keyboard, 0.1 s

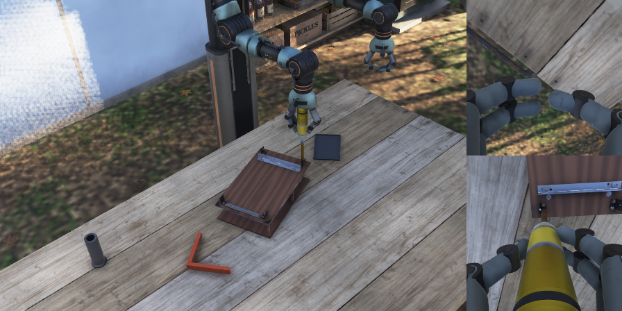R 142 1032 1395, 0 100 1, -86 -1 50, 23, tips 0 -22 144, 12 19 146, -12 18 146. L 487 1111 1845, 0 100 0, -97 0 22, 6, tips 0 12 129, 12 -11 130, -12 -11 131. Base. Camera 2012, -5 63 78, 100 8 0

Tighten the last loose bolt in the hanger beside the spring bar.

R> x15
